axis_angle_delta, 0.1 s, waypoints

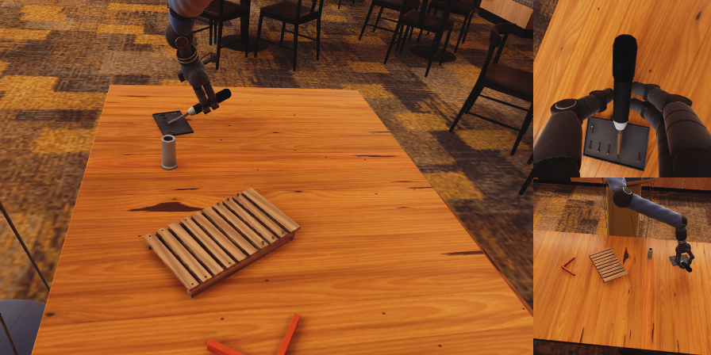R 798 207 71, 39 15 -91, 0 -99 -16, 23, tips 0 -23 176, 15 22 178, -15 22 178. Base. Camera 274 -962 708, 46 67 -58, 86 -50 10

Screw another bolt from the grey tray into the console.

position: -0.6 0.1 0.0; gripper: 0.8; thumb: 0.0 2.1 -0.8; index: 0.0 -1.7 -0.7; middle: 0.0 -1.8 -0.6
base: 0.0 0.0 0.0
